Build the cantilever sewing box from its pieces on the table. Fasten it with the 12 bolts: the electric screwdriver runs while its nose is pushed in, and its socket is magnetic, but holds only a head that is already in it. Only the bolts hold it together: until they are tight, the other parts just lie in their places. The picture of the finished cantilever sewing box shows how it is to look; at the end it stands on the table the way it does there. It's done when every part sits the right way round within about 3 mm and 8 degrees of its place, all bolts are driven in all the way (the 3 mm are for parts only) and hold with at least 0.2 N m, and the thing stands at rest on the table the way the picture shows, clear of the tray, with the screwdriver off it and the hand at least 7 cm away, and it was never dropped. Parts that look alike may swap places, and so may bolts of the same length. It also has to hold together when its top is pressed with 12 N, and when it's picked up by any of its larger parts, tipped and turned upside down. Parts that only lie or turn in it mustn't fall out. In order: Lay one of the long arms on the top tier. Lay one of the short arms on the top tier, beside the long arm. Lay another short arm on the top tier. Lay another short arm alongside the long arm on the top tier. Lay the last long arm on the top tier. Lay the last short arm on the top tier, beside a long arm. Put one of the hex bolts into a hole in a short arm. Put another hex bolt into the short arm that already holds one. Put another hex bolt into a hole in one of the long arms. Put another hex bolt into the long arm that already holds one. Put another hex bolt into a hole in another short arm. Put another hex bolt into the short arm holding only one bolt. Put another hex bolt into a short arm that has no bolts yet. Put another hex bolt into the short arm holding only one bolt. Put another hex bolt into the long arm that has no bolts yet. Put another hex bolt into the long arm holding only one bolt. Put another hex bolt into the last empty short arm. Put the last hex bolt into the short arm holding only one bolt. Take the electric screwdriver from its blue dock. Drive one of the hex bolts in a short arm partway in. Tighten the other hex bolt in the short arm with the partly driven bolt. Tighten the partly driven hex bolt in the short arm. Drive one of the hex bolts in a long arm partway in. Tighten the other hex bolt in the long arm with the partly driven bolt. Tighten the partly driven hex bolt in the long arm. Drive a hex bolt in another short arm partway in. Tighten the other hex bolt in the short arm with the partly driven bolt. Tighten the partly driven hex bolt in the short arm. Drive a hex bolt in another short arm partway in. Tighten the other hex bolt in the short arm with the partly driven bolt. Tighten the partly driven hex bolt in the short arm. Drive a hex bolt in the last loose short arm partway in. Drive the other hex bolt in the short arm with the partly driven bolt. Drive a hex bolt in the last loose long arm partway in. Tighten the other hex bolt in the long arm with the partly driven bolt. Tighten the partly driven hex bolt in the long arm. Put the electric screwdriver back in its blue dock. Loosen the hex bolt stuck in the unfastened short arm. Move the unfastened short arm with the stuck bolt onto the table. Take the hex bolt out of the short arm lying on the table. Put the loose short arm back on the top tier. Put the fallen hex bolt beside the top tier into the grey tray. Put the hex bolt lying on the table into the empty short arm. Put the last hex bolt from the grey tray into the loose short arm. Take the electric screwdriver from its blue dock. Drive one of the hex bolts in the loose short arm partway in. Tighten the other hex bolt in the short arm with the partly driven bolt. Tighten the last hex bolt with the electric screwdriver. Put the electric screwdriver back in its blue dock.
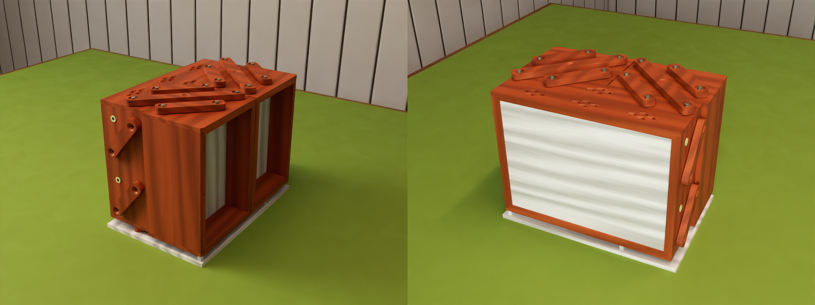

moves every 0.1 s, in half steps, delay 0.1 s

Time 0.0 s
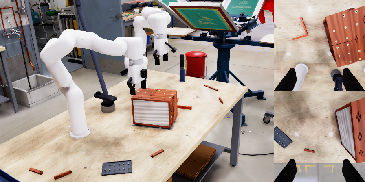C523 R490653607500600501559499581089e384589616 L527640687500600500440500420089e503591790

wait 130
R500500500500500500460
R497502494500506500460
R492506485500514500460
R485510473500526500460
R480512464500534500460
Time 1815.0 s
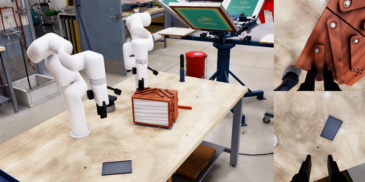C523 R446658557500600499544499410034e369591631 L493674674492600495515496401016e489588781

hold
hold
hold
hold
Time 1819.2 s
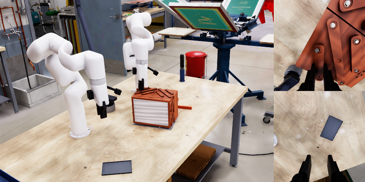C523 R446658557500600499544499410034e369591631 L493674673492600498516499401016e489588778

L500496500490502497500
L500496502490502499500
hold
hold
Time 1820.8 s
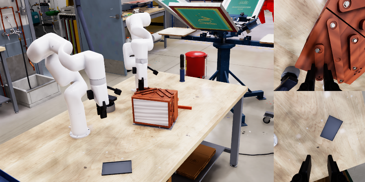C523 R446658557500600499544499410034e369591631 L493674674492599491515493401016e488589783

hold
hold
L502498498502500500500
L502498498508500501500
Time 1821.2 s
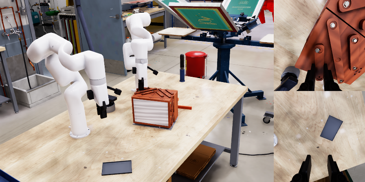C523 R446658557500600499544499410034e369591631 L493674674492599492515493401016e488589783

L502498498510500501500
L502498498512500501500
L502498498512500501500
L502498498512500501500
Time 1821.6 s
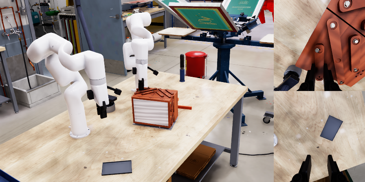C523 R446658557500600499544499410034e369591631 L493674673492600499516500401016e489588779

L502498498512502503500
L502500498512502503500
L502500498510502501500
hold
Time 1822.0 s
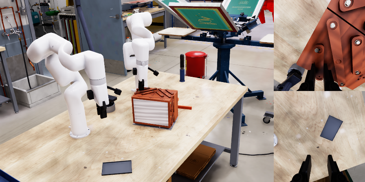C523 R446658557500600499544499410034e369591631 L493674673490599507515508402016e490587773

hold
hold
hold
hold
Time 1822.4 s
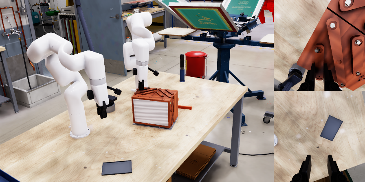C523 R446658557500600499544499410034e369591631 L493674673490599508515510402016e490587772

hold
hold
hold
hold
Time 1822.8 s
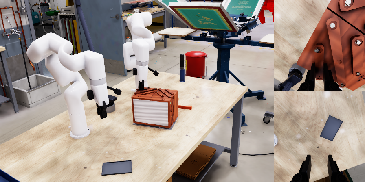C523 R446658557500600499544499410034e369591631 L493674673490599508515510402016e490587772

hold
hold
hold
hold
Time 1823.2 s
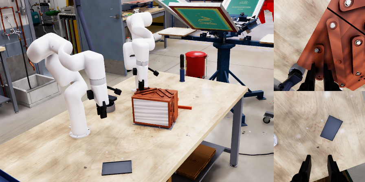C523 R446658557500600499544499410034e369591631 L493674673490599508515510402016e490587772

hold
hold
L502498498498500498500
L502498500496500498500
L502498500494500499500
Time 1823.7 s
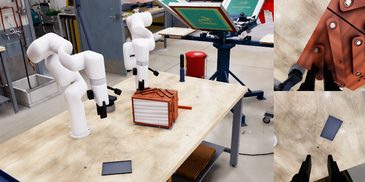C523 R446658557500600499544499410034e369591631 L493674673490599508515510402016e490587772

L502498500492500499500
L500498500492502499500
L500498500492502499500
L500498500494500499500
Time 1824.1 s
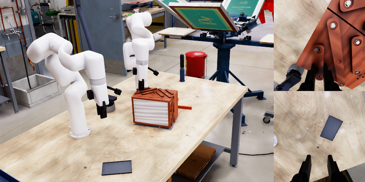C523 R446658557500600499544499410034e369591631 L493674673491599504515505401016e489587775

L500500500494500499500
hold
hold
L500498500498502500500
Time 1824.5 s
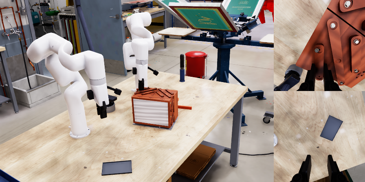C523 R446658557500600499544499410034e369591631 L493674673492600500516502401016e489588777

hold
hold
hold
hold
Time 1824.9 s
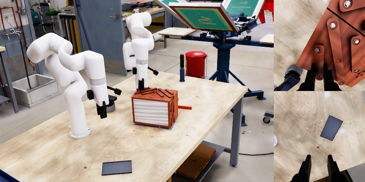C523 R446658557500600499544499410034e369591631 L493674673491600500515501401016e489588778

hold
L500500498
hold
hold
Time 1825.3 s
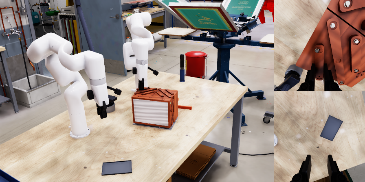C523 R446658557500600499544499410034e369591631 L493674673491600500515501401016e489588778

hold
hold
hold
hold
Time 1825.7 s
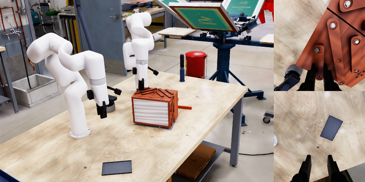C523 R446658557500600499544499410034e369591631 L493674673491600500516501401016e489588778

hold
hold
hold
hold
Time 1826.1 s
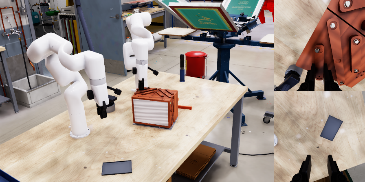C523 R446658557500600499544499410034e369591631 L493674673491600500515501401016e489588778

hold
hold
hold
hold
hold
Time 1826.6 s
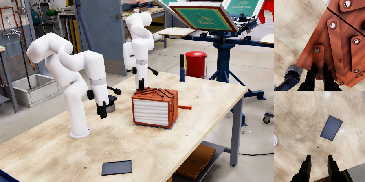C523 R446658557500600499544499410034e369591631 L493674673491600500515501401016e489588778

hold
hold
hold
hold
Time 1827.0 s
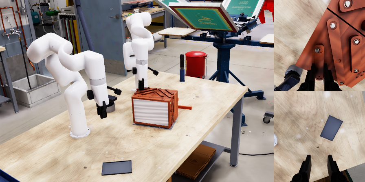C523 R446658557500600499544499410034e369591631 L493674673492600500515501401016e489588778

hold
hold
hold
hold
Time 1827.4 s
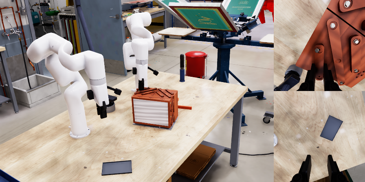C523 R446658557500600499544499410034e369591631 L493674673492600500515501401016e489588778

hold
hold
hold
hold
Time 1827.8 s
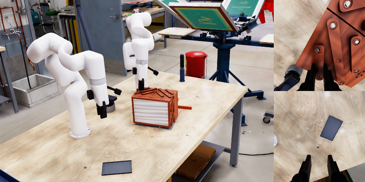C523 R446658557500600499544499410034e369591631 L493674673491600500515501401016e489588778

hold
hold
hold
hold
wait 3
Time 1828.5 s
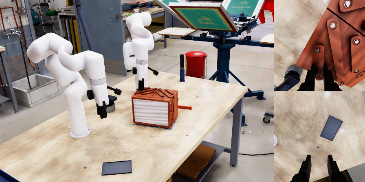C523 R446658557500600499544499410034e369591631 L493674673491600500515501401016e489588778

hold
hold
hold
hold
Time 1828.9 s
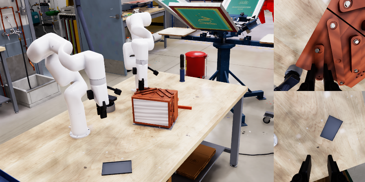C523 R446658557500600499544499410034e369591631 L493674673491600500515501401016e489588778

hold
hold
hold
hold
